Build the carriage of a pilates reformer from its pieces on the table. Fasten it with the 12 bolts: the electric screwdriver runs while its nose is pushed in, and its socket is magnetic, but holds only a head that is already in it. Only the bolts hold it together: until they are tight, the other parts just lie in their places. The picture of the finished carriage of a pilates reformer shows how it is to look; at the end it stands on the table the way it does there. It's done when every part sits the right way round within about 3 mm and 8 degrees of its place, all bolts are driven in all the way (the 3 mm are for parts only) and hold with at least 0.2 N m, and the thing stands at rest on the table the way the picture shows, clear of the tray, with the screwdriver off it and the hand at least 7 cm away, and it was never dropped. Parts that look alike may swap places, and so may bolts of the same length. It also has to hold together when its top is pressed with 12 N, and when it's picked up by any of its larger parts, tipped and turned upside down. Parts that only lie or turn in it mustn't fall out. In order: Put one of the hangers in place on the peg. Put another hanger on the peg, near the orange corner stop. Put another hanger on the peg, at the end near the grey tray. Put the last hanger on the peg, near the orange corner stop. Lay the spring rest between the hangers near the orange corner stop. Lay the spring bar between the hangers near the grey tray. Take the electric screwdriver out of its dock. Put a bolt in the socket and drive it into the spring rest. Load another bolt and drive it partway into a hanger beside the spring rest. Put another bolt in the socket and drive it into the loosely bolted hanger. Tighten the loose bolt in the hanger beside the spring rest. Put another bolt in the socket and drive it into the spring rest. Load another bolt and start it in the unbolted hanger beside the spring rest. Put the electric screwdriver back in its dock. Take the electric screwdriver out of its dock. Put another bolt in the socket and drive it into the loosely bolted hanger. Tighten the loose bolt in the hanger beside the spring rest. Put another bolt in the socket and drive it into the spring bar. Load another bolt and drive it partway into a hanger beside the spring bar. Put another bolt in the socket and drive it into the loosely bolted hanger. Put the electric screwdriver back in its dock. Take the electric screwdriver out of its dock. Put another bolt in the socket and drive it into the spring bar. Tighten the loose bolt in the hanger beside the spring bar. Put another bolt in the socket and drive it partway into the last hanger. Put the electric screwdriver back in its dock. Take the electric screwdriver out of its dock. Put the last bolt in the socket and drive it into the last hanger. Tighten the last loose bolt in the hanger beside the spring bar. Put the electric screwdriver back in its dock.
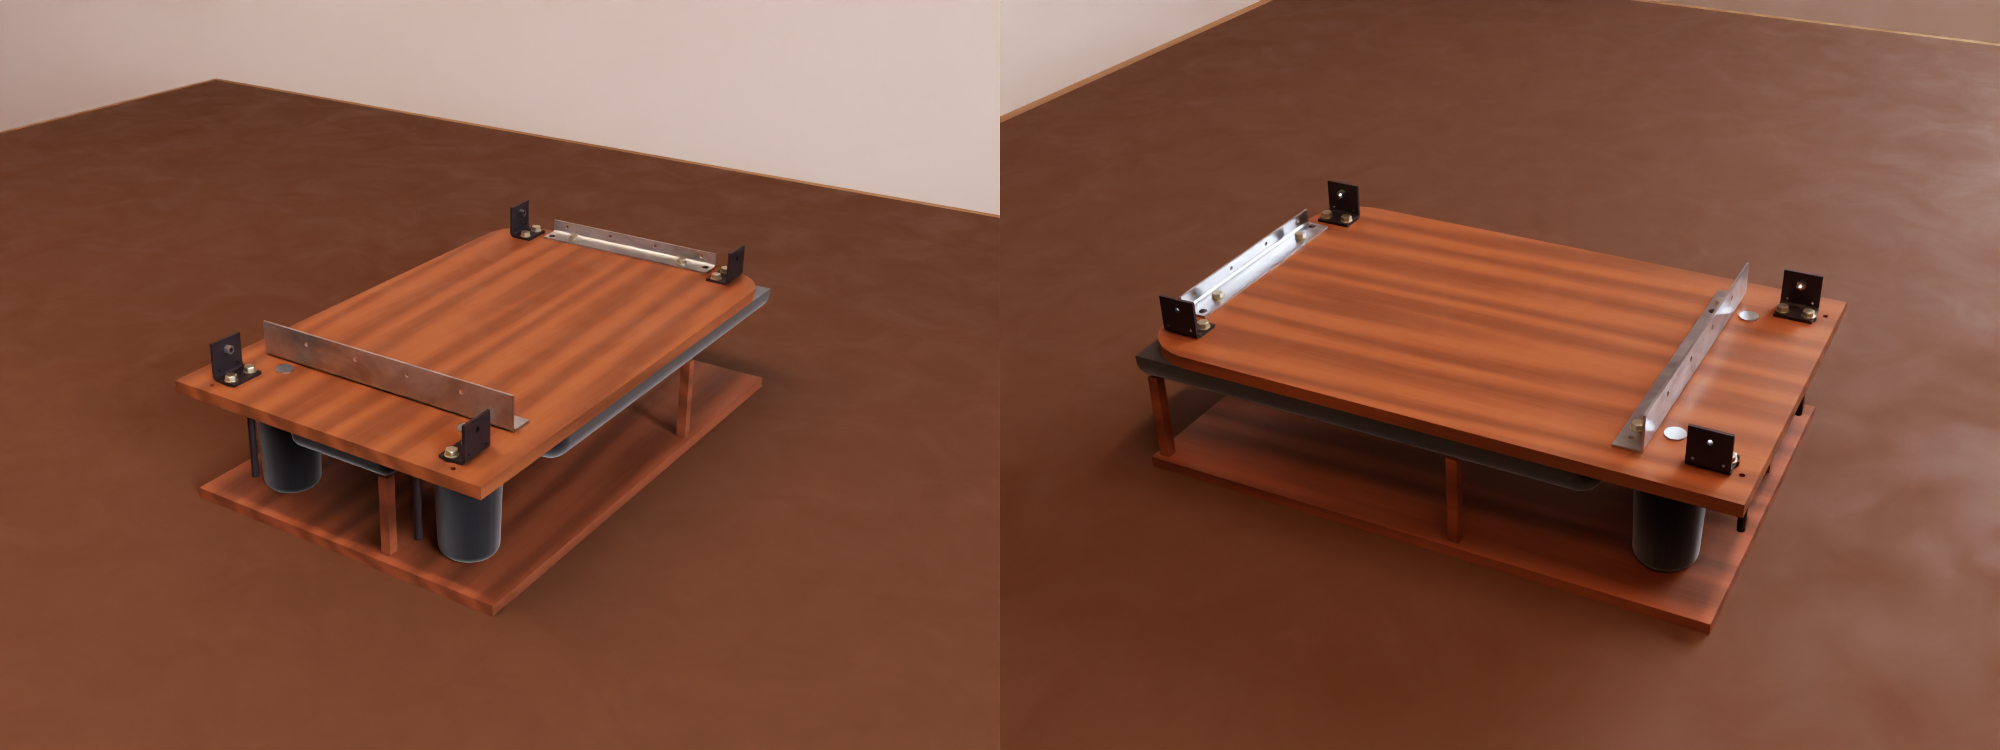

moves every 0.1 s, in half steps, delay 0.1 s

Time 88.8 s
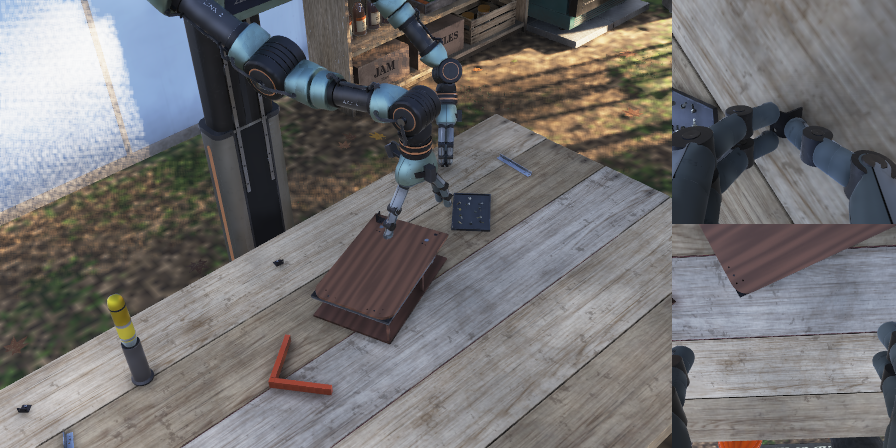C539 R518738545499600500577501564126t500425646i512574647m488574647e453678591 L548807691493580440508560579003t500509645i512489647m488489647e506698738

L499504502471500501500
L498506499483500499500
L497510501494500500500
L496508505
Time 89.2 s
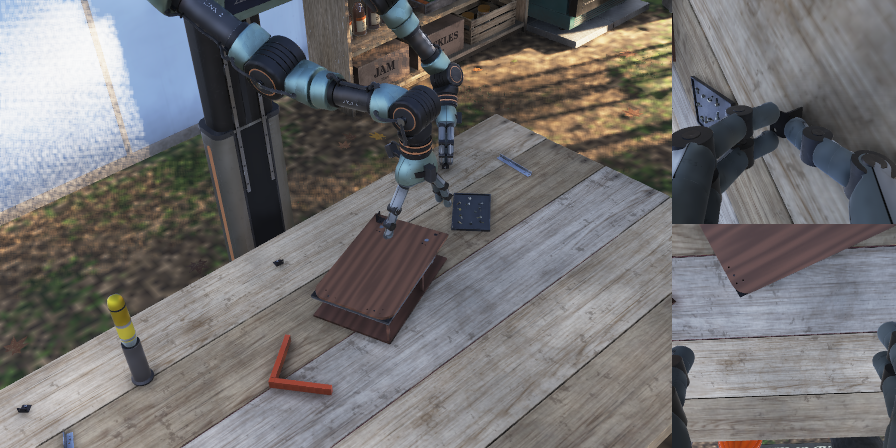C539 R518738544499600500577501564126t500425646i512574647m488574647e453678591 L548808691492568427507573568003t500509645i512489647m488489647e511701729

L497502507
L497502512
L499502513
L498502510
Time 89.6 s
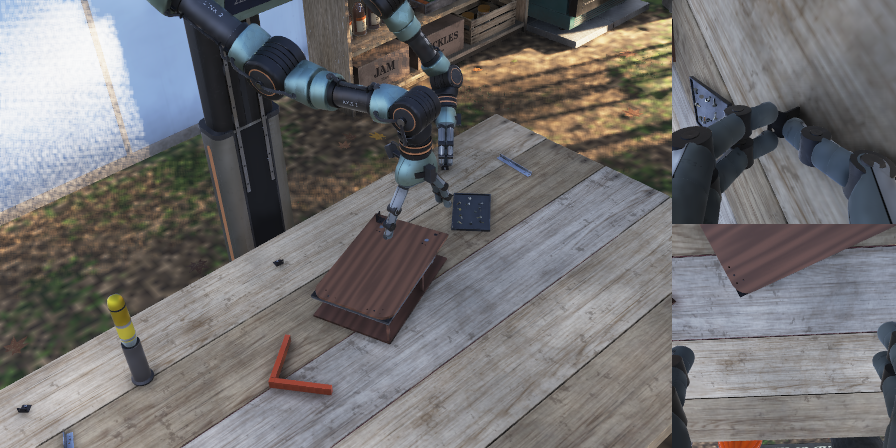C539 R518738544499600500577501564126t500425646i512574647m488574647e453678591 L548809692492568427507574567002t500507645i512487647m488488647e513702726

hold
hold
hold
hold
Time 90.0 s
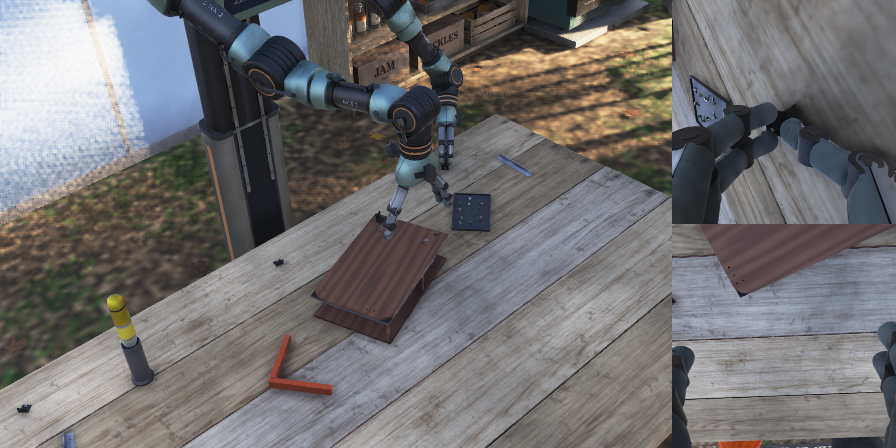C539 R518738545499600500577501564126t500425646i512574647m488574647e453678591 L549809693492567427507574567001t500506644i512487647m488488647e513702726

hold
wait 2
L496502505509500499500t500499499i500506498m500505498
L496500509516500498500t500502500i500504498m500503498
L497500514519500497500t500507501i500501499m500500499
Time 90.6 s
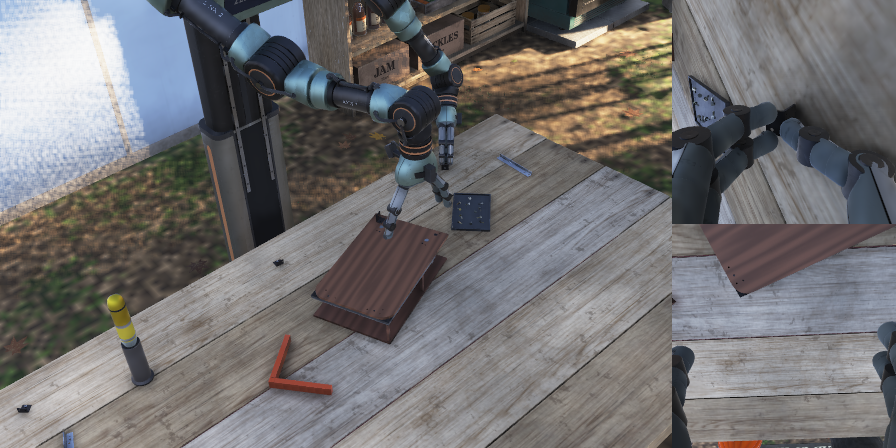C539 R518738544499600500577501564126t500425646i512574647m488574647e453678591 L549809693492570429507571570001t500506644i512487647m488488647e510700731

L497500514518500499500t500507502i500502500
L497502512516500498500t500506501i500501500m500498500
L498502510516500498500t500504501i500501500m500498500
L498502510516500498500
